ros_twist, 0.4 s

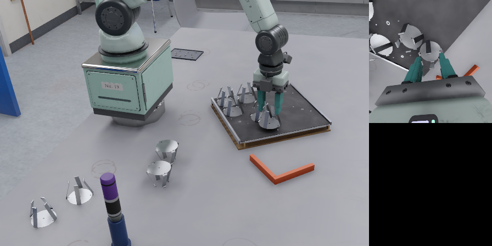R 479 -25 101, 0 0 -100, 98 -18 0, 43. Camera 714 -1230 812, -34 78 -52, 93 36 -7

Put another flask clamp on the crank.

twist: {linear: {x: 0.000, y: 0.000, z: -0.018}, angular: {x: 0.00, y: 0.00, z: 0.00}}
gripper: {position: 0.033}
